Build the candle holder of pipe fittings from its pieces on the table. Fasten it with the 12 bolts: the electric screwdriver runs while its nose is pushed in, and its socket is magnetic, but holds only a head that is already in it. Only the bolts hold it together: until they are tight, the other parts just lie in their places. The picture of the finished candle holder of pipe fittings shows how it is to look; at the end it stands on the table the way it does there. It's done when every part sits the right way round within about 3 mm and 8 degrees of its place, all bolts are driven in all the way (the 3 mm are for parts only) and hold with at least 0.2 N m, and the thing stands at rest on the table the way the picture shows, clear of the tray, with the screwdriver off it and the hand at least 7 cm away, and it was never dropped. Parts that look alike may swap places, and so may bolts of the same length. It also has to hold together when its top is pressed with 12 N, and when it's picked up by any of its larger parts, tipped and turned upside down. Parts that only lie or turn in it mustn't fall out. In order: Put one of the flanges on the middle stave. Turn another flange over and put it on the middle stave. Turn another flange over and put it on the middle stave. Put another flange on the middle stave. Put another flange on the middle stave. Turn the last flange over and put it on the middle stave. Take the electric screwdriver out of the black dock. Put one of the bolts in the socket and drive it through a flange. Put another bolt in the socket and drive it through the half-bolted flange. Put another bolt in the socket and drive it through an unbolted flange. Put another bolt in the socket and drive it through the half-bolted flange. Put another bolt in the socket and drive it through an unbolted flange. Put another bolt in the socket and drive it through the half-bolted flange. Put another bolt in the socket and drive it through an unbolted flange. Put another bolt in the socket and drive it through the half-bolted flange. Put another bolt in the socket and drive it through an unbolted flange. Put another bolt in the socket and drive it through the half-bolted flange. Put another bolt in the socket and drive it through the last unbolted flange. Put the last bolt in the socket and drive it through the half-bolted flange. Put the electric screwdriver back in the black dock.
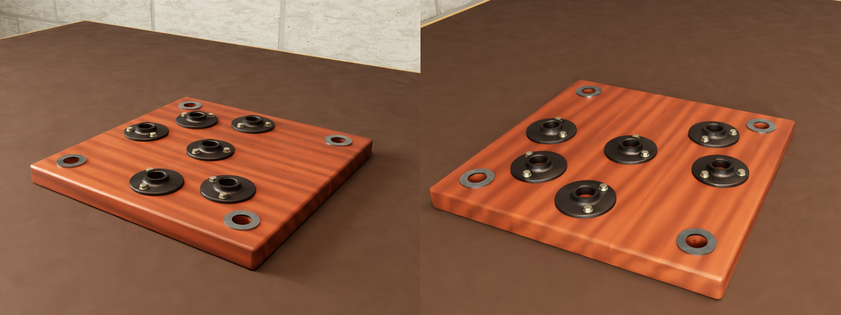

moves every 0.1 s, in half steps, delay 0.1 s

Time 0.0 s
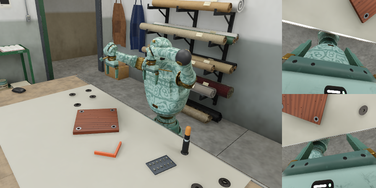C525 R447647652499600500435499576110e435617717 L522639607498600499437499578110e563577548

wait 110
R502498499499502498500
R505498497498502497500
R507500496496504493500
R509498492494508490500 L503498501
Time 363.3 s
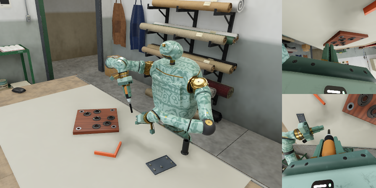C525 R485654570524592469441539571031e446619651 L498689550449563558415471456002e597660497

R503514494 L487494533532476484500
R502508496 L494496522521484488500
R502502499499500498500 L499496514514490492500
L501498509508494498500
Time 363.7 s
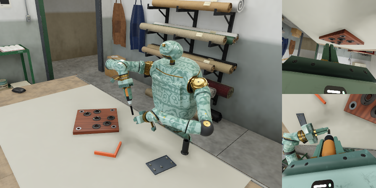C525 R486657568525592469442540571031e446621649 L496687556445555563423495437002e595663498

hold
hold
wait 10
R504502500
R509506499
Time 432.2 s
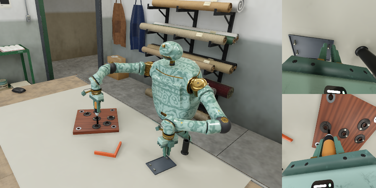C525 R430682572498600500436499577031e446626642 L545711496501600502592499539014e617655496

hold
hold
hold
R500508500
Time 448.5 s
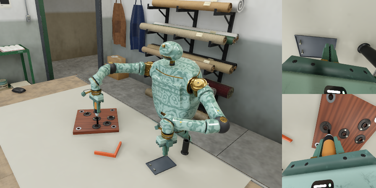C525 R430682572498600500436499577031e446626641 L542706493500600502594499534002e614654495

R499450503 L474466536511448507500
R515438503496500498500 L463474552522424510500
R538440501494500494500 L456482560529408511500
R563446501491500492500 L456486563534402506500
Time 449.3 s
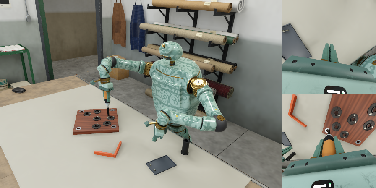C525 R454661571509599486437517576031e446616649 L525697519475592529493468595002e609652494

R598462494484500484500 L452486565552408486500
R596462495485498486500 L450484566554410482500
R596460498485498486500 L450484569560414479500
R584470497486500485500 L452484569562418475500
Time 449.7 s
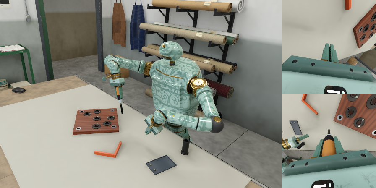C525 R475654570519595475439532572031e446614651 L513694533462582543433443548002e604655494

R566486494489500488500 L454484568565420472500
R544504493493500492500 L452486565567424468500
R524516493497500495500 L453486562570428466500
R509518495 L457488557566438466500
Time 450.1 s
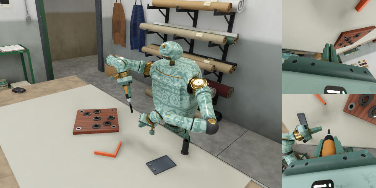C525 R485654569524592470441539571031e446614651 L504691546452569554413454483002e600657495

R503514498497500499500 L466490552556452470500
R502508499 L476492539544464477500
L484492528530476485500
L491494517520486491500
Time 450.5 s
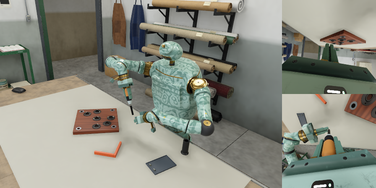C525 R485657568525592469441540570031e446617650 L496689556446557562421490440002e594661497

L494498510512492493500
L496498505505496497500
L499498503
hold
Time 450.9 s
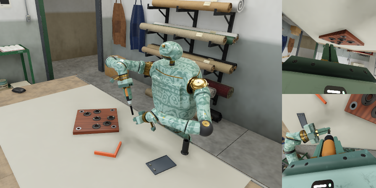C525 R485657568525592469441540570031e446617650 L495688557445555563423496436002e594662497

hold
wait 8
R501498502
R505504504
R507510505
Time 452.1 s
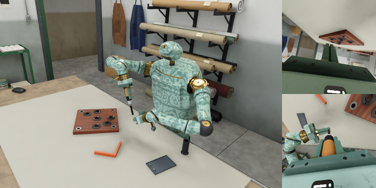C525 R485657568525592469441540570031e446617650 L495688557445555563423495437002e594662497

R507514505
R508514507
R506512503
R504508500
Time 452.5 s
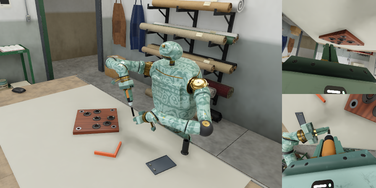C525 R487661569525592469441540570031e445619651 L495688557445555563423495437002e594662497

R503504498
R503504498
R503504498
R503504498 L500496500
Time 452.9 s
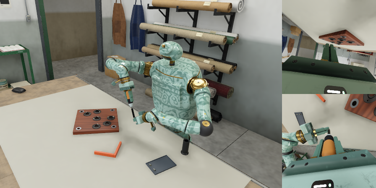C525 R487662568525592469441540570031e445619650 L495689557445555563423496437002e594662497

R503504498
R503506498
R503508498
R503508498
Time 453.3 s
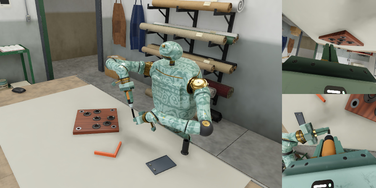C525 R488662568525592469441540570031e445620650 L495689557445556563423496437002e594662497

R503508498
R504508500 L499492503
R504506500
hold
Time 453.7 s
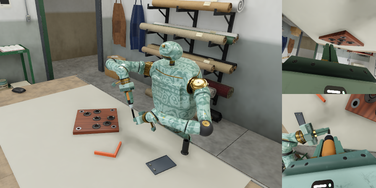C525 R488663567525591468441540570031e445620649 L495689557446556563423496437001e594662497

R501498502
R502492503
R502494503
hold
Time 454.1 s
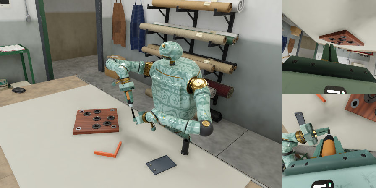C525 R488662568525592468441540570031e446620650 L495688557445555563423495437002e594662497

hold
hold
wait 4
L500498500500498500514
L500498500500498500512
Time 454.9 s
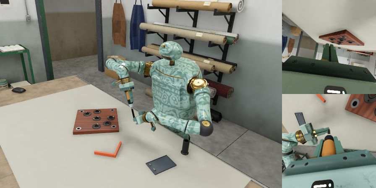C525 R488662568525592468441540570031e445620650 L495688557445555563423495437004e594662497

R501496502 L501500502
hold
hold
hold
hold
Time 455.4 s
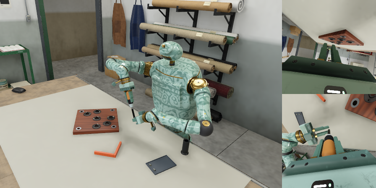C525 R488662568525592469441540570031e445620650 L495688557445555563423495436014e594662497

R495484507
R487468514
R467470510504500502500 L506500490491508505500
R438486501508500507500 L511502475478518513500
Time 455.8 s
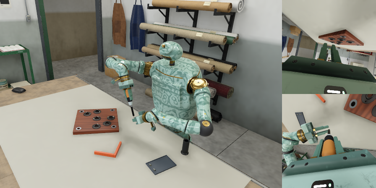C525 R486658570525592469441540570031e445618652 L495688557445555563423495437014e594662497

R419506496513500511500 L517508451459532524500
R407522496514500513500 L523512431443546533500
R403528496513500514500 L527514419435558535500
R401530493514500515500 L531518415432566535500
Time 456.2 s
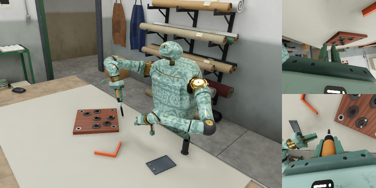C525 R464662569517596479438527574031e446618650 L500691543451567555413456477014e598659495

R401526488515500514500 L532518412431570533500
R400522487515500514500 L532516412435574531500
R396522489514502515500 L530516413437580527500
R393520488514502515500 L529514414440582524500
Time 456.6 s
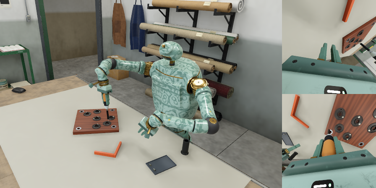C525 R444666566508599489436514576031e447618644 L507695526459580545430441541014e600656494

R404520491513500514500 L529514414442586520500
R422522492511500512500 L530514413446588515500
R450524497508500509500 L531512415449590511500
R481524499 L534514415452592509500
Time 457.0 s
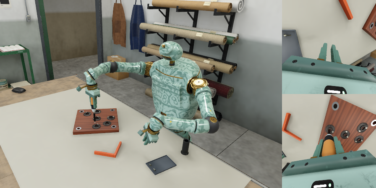C525 R424672564500600499436501577031e450622631 L515699504474592530493468594014e599654494

R497520502502500503500 L534514415456596505500
R499512503 L531516410461596500500
R500506500 L530514408463596496500
L528510409465596492500
